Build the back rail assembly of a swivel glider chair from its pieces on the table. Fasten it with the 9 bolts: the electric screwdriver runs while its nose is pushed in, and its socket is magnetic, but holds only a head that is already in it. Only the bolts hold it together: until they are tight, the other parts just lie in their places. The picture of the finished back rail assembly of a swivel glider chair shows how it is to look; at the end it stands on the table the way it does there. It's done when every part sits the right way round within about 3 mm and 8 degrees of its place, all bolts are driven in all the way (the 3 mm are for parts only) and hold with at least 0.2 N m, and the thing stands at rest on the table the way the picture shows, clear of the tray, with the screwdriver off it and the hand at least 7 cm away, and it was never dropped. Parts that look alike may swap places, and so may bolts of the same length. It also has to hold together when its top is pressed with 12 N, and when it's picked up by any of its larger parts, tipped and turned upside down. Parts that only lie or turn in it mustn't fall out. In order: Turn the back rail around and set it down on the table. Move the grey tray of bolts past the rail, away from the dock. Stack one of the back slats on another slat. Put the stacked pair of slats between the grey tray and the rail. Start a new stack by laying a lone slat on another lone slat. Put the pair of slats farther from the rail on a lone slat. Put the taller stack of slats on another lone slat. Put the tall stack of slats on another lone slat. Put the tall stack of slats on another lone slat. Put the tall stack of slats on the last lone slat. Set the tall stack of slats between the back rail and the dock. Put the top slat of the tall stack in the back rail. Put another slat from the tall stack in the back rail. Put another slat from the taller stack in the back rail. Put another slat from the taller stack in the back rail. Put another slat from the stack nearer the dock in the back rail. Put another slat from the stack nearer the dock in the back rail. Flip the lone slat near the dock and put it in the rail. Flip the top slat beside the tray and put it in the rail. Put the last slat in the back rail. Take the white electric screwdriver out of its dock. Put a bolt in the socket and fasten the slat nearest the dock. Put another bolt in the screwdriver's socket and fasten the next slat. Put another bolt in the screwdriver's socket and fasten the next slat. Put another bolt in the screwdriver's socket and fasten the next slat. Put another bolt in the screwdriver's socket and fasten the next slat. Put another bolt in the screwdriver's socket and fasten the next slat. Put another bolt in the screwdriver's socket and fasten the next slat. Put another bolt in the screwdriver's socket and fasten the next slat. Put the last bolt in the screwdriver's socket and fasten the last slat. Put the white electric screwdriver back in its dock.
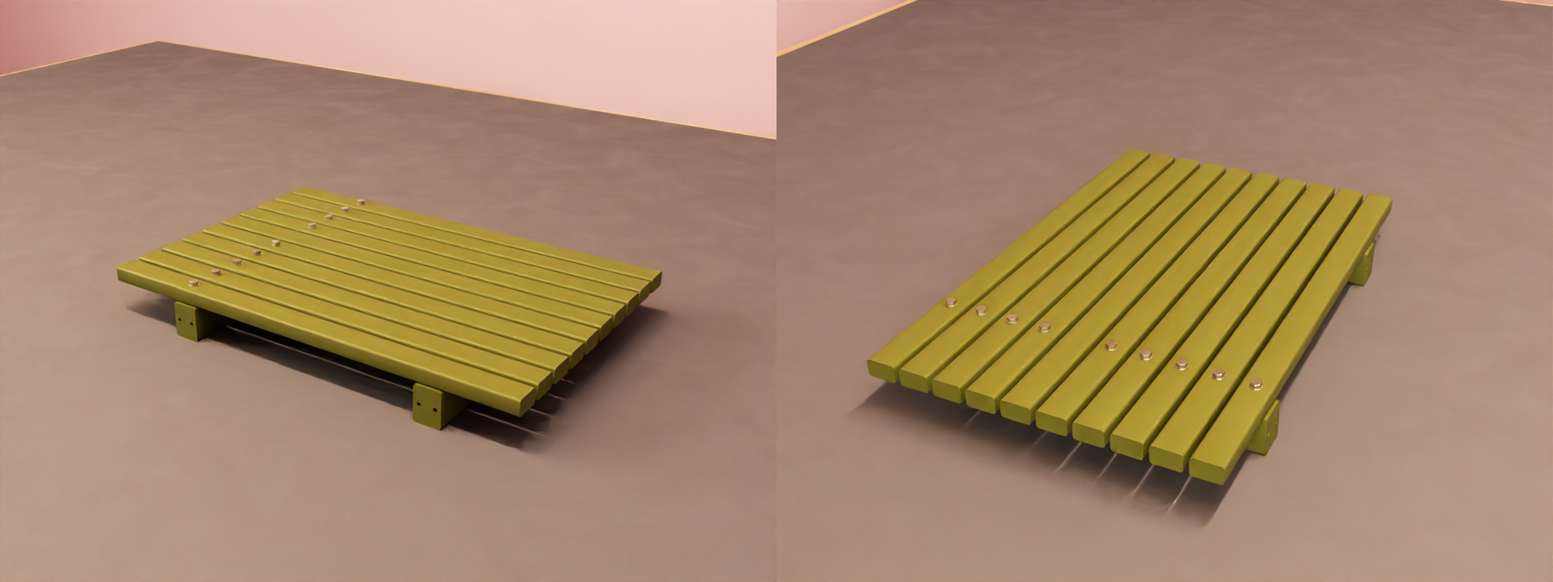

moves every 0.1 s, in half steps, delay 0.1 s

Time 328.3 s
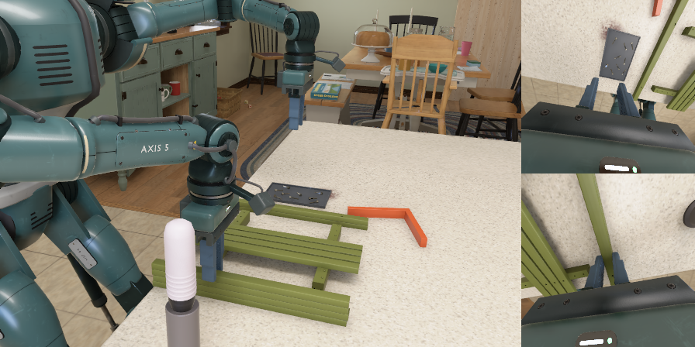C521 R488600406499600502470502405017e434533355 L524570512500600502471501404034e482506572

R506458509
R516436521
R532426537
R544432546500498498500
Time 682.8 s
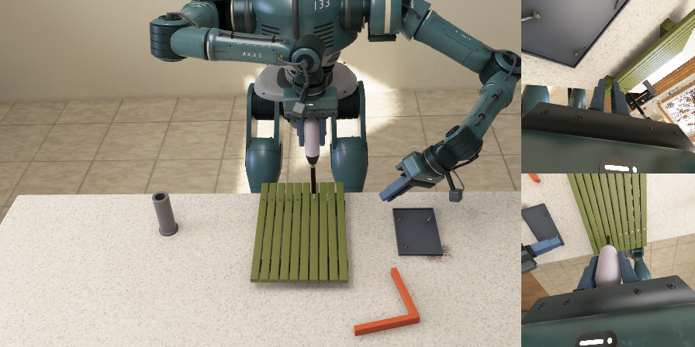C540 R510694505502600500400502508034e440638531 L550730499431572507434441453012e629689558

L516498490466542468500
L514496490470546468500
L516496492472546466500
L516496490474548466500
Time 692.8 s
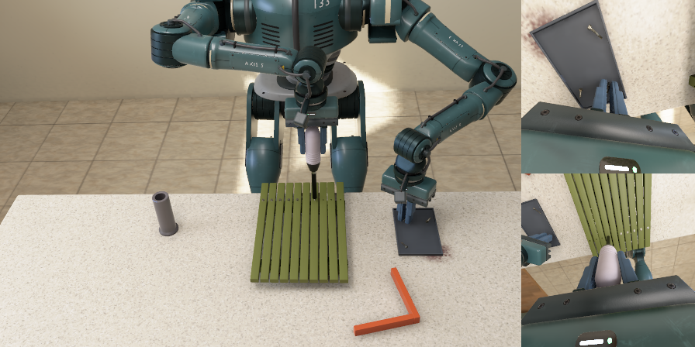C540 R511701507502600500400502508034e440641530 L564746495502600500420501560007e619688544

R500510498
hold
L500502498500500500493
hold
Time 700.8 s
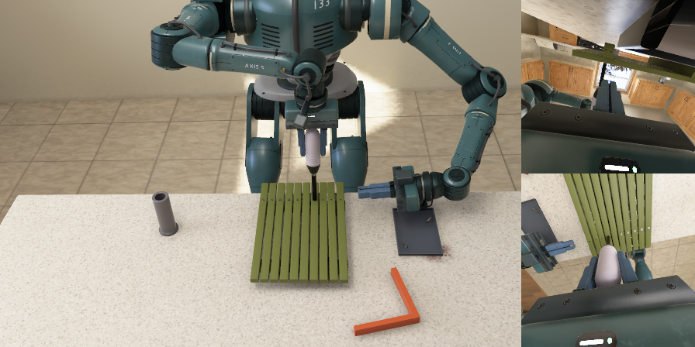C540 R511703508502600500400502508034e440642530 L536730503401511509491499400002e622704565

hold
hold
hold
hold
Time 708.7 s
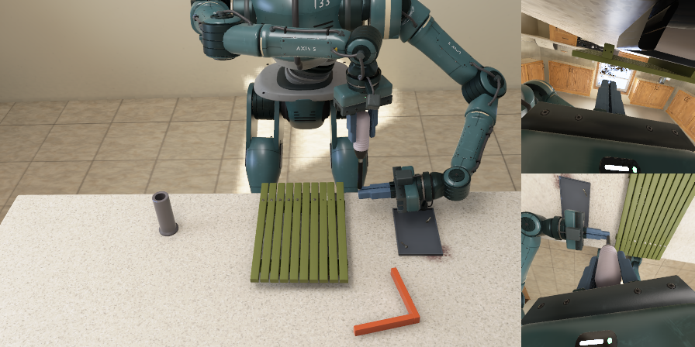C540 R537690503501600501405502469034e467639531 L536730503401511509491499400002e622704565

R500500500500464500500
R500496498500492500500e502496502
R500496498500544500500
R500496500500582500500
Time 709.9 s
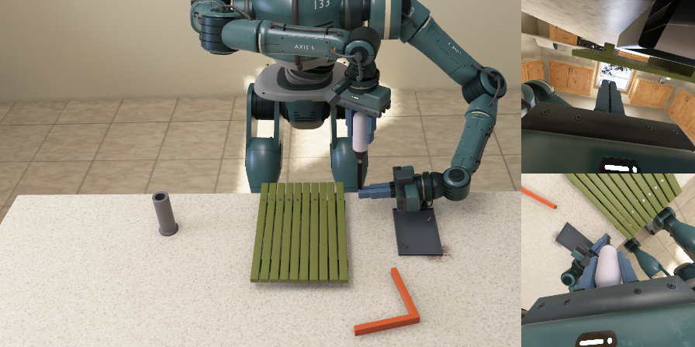C540 R536691503502600499422502563034e467636531 L536730503401511509491499400001e622704565

R502500500500410500500
R502500502500408500500
R502500500500402500500
R502498500500424500500e502506500
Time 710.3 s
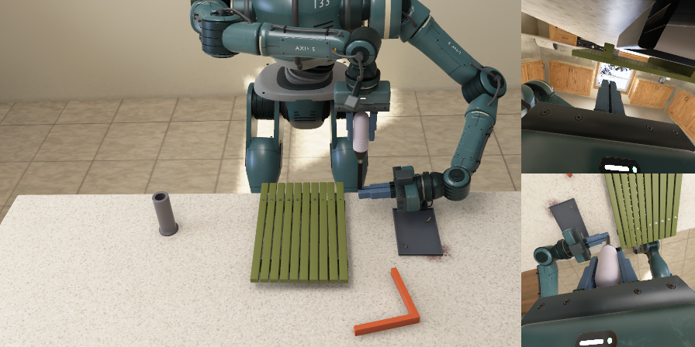C540 R537691503502600500400502504034e467638531 L536730503401511509491499400001e622704565

R502498500500464500500 Le504496496
hold
R500496500500498498500
hold
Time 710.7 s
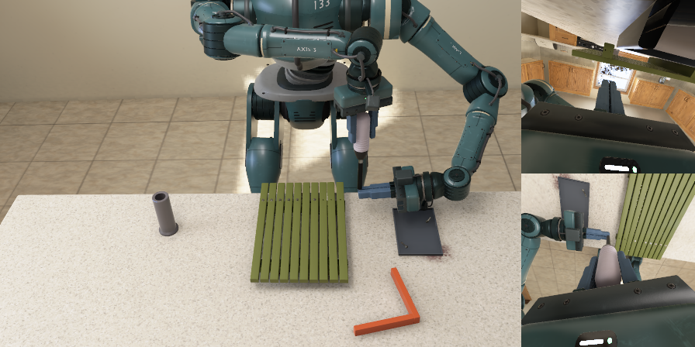C540 R537691503501600501405502470034e468639531 L536730503401511509491499400001e623704564

hold
hold
hold
hold
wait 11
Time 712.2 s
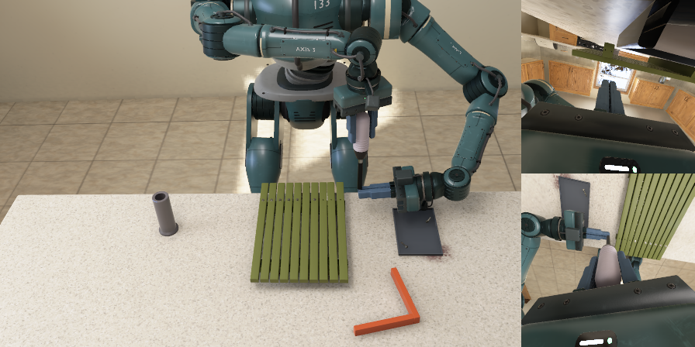C540 R537691503502600501405502470034e467639531 L536730503401511509491499400001e623704564

hold
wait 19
R500498502 L498500500500500500515
L498500500500500500511
L500500500
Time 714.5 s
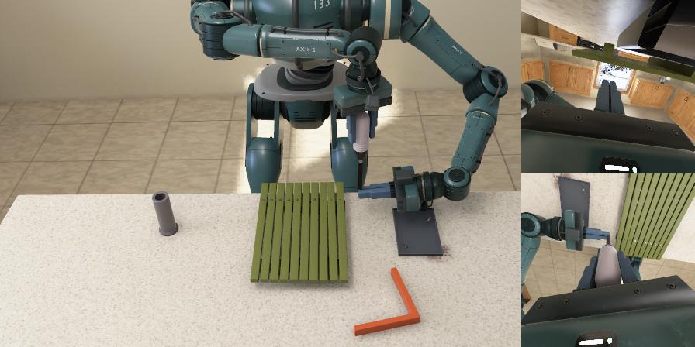C540 R537691503502600501405502470034e467639531 L536730503401511509491499400001e622704564

hold
hold
L512500500
R498498500 L526498498498500498500
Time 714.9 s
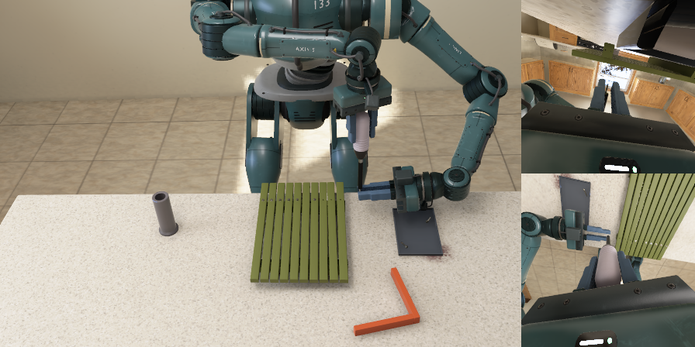C540 R537691503502600501405502470034e467639531 L536730503401511509491499400012e622704564

R494498500 L534496494482502496500
R490498502500502500500 L534498490464506492500
R472498504500510500500 L526500488450508487500
R450500503500522500500 L512500488442512485500
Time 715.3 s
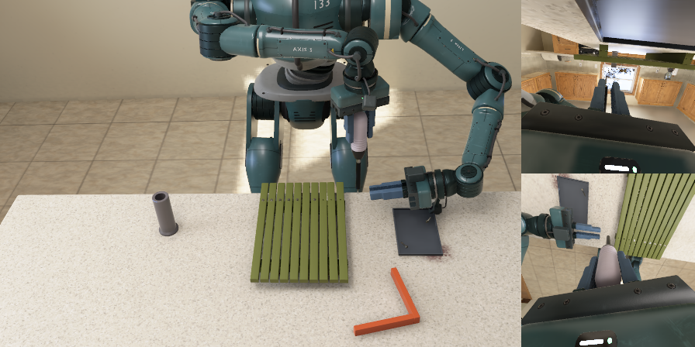C540 R536691503502600501405502470034e466639530 L543729502402516509489486402012e625701565

R430502505500536500500 L504500486436516485500
R416504509500546500500e416486501 L504500486434518485500
R432508507502540502500 L506500486438518485500
R458512505502526502500 L506500486438522485500
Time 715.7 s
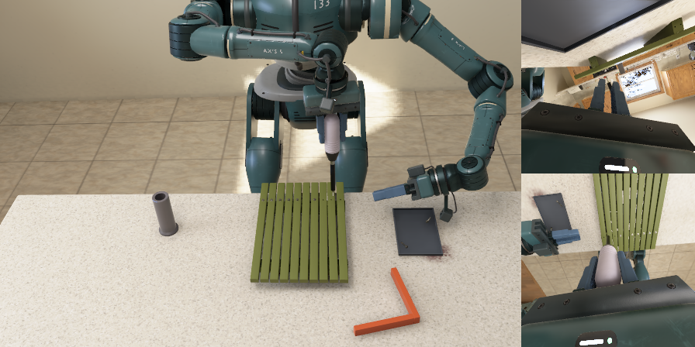C540 R519692504502600500400502499034e450637530 L545730500406533509472440425012e625700564

R482512502500512500500 L506500486440524483500
R494506500500504500500 L506500486440526483500e500488486
L506500486442530485500
R502502500 L506502486444532485500
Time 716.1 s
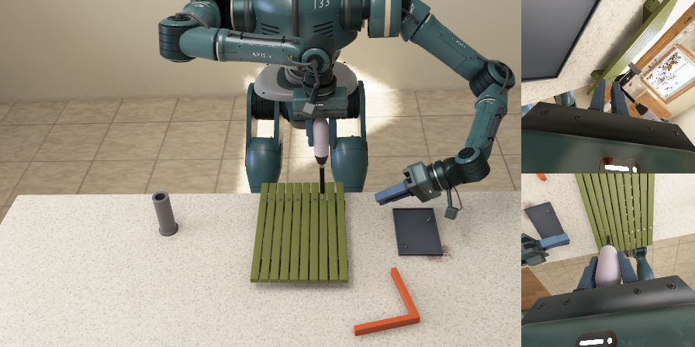C540 R515694505502600501400502508034e445638530 L547730497413548507453419466012e625698561

L506502486444532483500
L504500486444534483500
L506498486446538483500
L506500488448540483500
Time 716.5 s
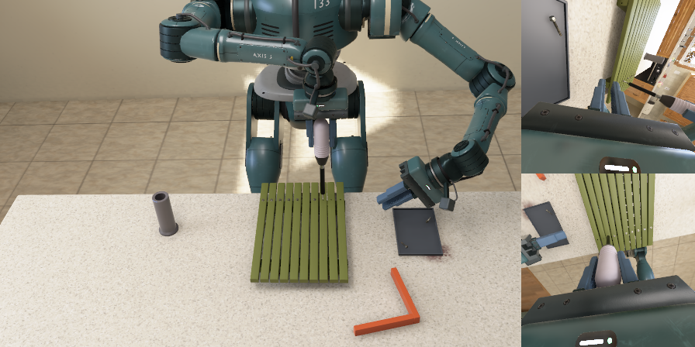C540 R515695505502600501400502508034e445638530 L548731494421561505440422516012e624697558

L506500488450540483500
L508500488452544481500
L508500486454546481500
L508500484454546483500
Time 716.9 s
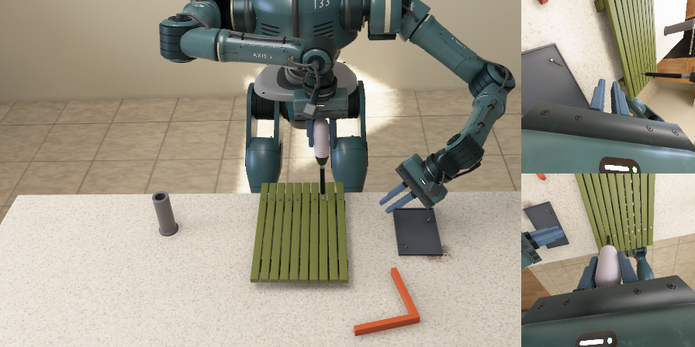C540 R515695505502600501400502508034e445638530 L550732491432573504444444561012e622696555

L508498486456548483500
L508498488458550481500
L508500486462552481500
L508500486464554482500e492484476
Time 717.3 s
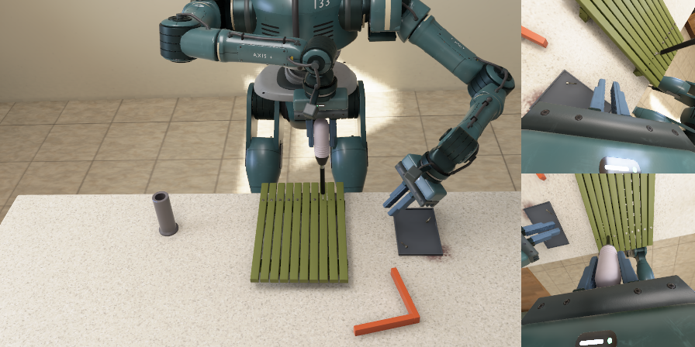C540 R515695505502600501400502508034e445638530 L553732487444583502468477592012e620694551

L508498486464554482500
L508496486466556482500
L508498488470558482500
L510498488472558480500
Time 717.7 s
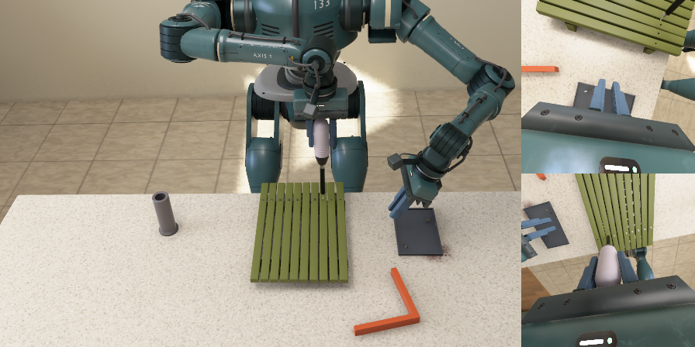C540 R515695505502600501400502508034e445638530 L555731484457590501509504599012e618691546

L510498486474558480500
L508496486476560480500
L508496486478562480500
L508498486482560480500
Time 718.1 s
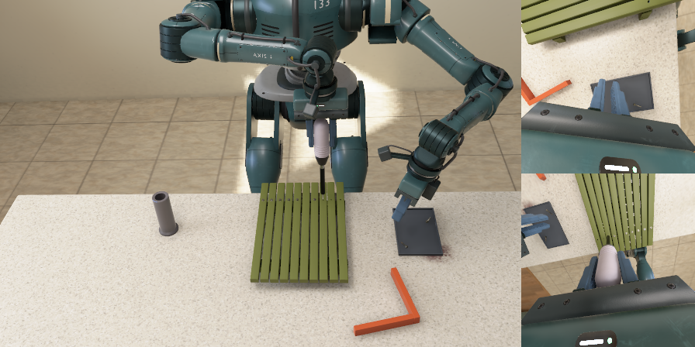C540 R515695505502600501400502508034e445638530 L557731480469595499549516586012e615689541

L508506486484556482500
L508514488488552484500
L504522492492538488500
L502528496496518494500
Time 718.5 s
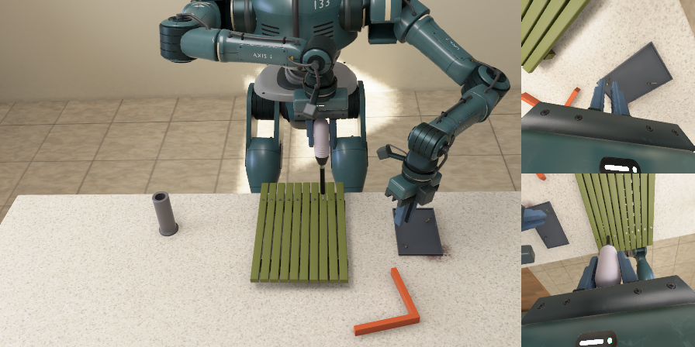C540 R515695505502600501400502508034e445638530 L558732477483598498582515554012e612687537

L500522500498506498500
hold
L500500500
hold
hold
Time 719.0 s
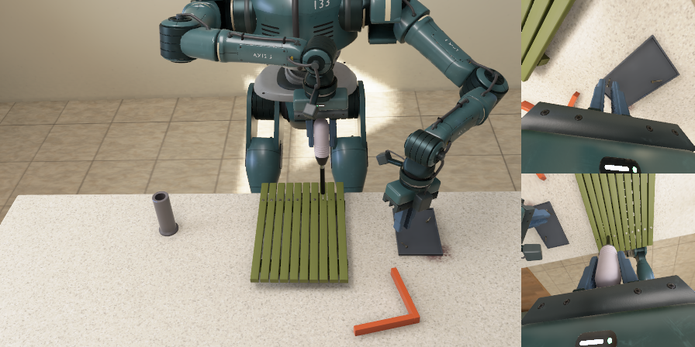C540 R515695505502600501400502508034e445638530 L558736476485599498587514547012e611688537

L500500500
hold
hold
hold
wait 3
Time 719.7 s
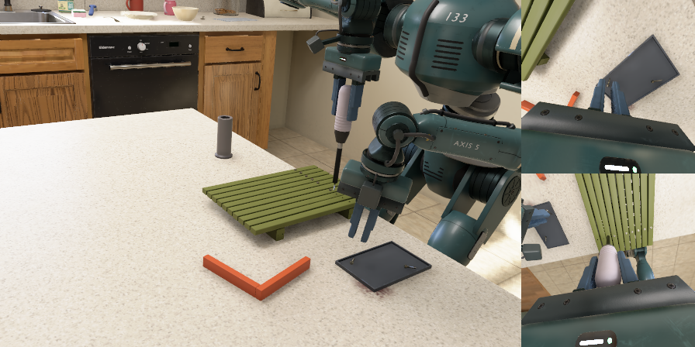C523 R547565494502600499444502583034e523508564 L552606443489599510591514461012e632558438

hold
hold
hold
hold
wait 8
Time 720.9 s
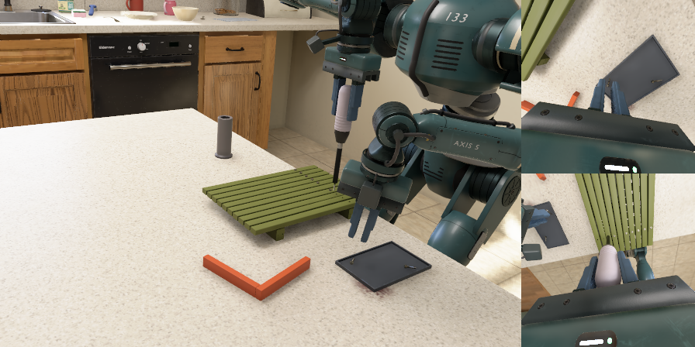C523 R547565494502600499444502583034e523508564 L552606443489599510591514461012e632558438

hold
hold
hold
hold
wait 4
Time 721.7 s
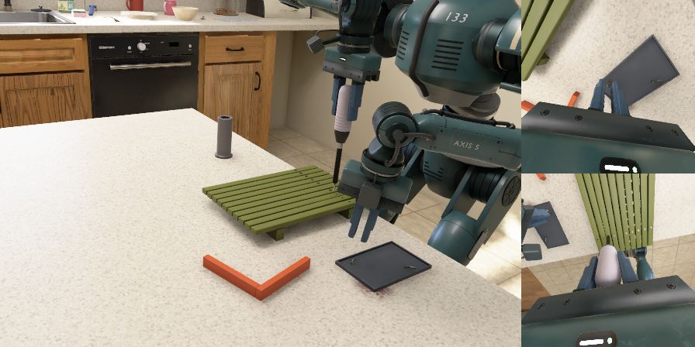C523 R547565494502600499444502583034e523508564 L552606443489599510591514461012e632558438

hold
L500504500
R506502502 L498518496
R509504505 L498532493
R509506505 L496538492
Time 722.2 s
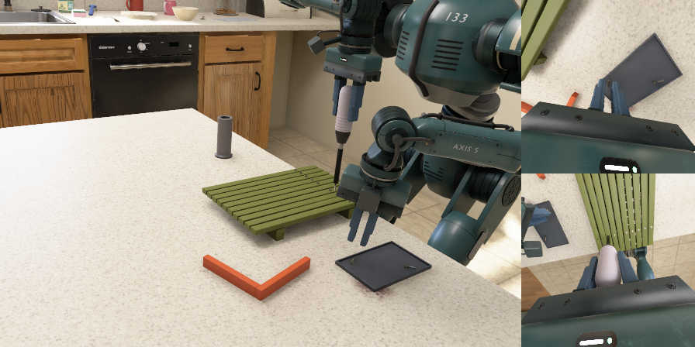C523 R548565494502600499444502583034e523508564 L552608442489599510591514461012e632558439

R506504505 L497536495
R503504503 L500526497
R502502501 L501514498
L501506498
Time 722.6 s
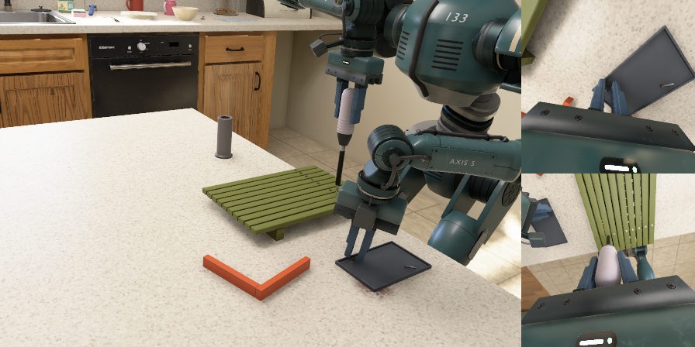C523 R549567495502600499444502583034e523509565 L551615441489599510591514461012e632561440

R502502501 L500504500
R500502500 L500504500
L500504500
hold
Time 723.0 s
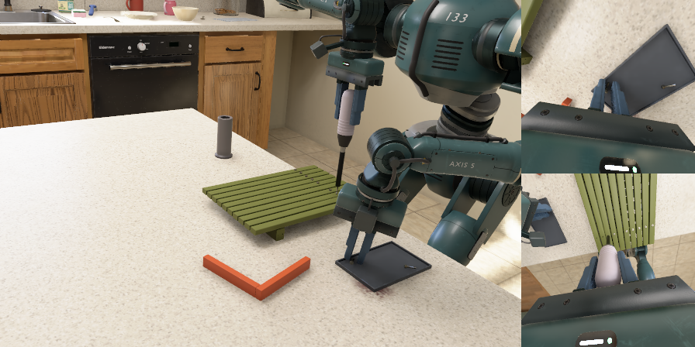C523 R549567495502600499444502583034e523509565 L551616441489599510591514461012e632561440

L500502500
hold
hold
hold
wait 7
